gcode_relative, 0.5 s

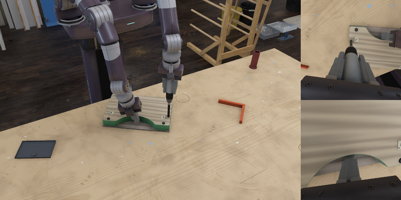R 456 -55 35, -1 31 -95, 48 84 26, 0. L 519 79 200, -3 2 -100, -67 -74 1, 32. Base. Camera 1332 -429 899, -70 36 -62, 46 89 -1

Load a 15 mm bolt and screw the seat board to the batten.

T2 G91 G1 X0.0 Y0.0 Z0.0 A0.0 B0.0 C0.0 S22.1
